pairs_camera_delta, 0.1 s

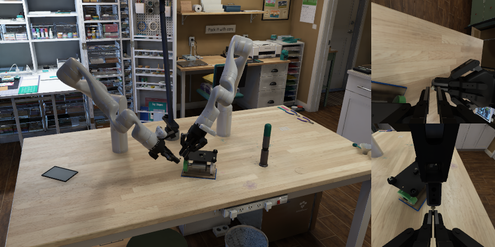R -50 164 1528, 65 56 51, 35 37 -86, 3. L -4 131 1531, -55 83 12, -76 -43 -49, 13. Camera 891, 1 -92 -39

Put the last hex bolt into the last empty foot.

R: position x=+0 y=+0 z=+0 grip=-3 | L: position x=-6 y=+10 z=+3
